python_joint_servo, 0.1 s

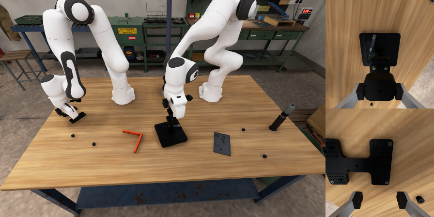R joints -56 11 1 158 -1 11 -16, 285 -672 60, 0 -1 -100, 60 80 0, 59. L joints 41 5 5 132 -1 43 -28, 424 -13 211, 0 0 -100, 96 27 0, 48. Camera 991 -105 770, -72 5 -69, 6 100 1
right.servo_j([-0.976, 0.195, 0.025, 2.754, -0.025, 0.191, -0.282])
right.gripper.move(0.059)
left.servo_j([0.709, 0.086, 0.090, 2.303, -0.011, 0.750, -0.493])
left.gripper.move(0.048)

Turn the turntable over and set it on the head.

right.servo_j([-0.974, 0.195, 0.024, 2.754, -0.027, 0.192, -0.281])
left.servo_j([0.708, 0.107, 0.090, 2.309, -0.014, 0.724, -0.491])
left.gripper.move(0.043)
